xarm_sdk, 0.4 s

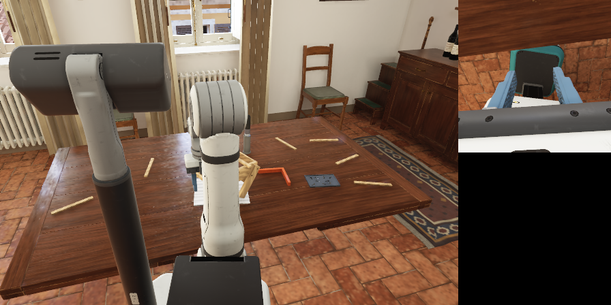R 390 70 260, 0 -1 -100, 24 -97 1, 50. Base. Camera -437 -22 874, 86 1 -50, 1 -100 0
arm.set_servo_cartesian([390.4, 69.6, 259.6, 179.6, 0.0, 13.9])
arm.set_gripper_position(383)
base.move(0.0, 0.0, 0.0)

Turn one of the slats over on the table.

arm.set_servo_cartesian([400.2, 168.9, 243.1, 180.2, 0.0, 20.0])
